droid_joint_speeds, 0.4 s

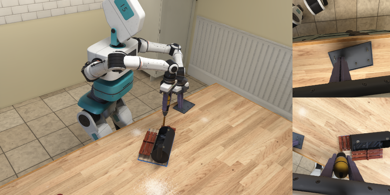R joints 128 21 -124 90 -53 75 53, 476 -112 195, 0 0 -100, 0 -100 0, 36. L joints 76 47 -86 109 -108 80 -134, 468 183 17, 16 -5 -99, 30 95 0, 2. Torso joints 280. Base. Camera 935 -1310 1094, -37 75 -55, 88 48 6

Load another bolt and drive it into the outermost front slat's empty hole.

[0.00, -0.02, 0.01, 0.00, 0.00, 0.00, 0.03, 0.80, 0.00, 0.00, 0.00, 0.00, 0.00, 0.00, 0.00, 1.00, 0.000, 0.000, 0.000, 0.000]
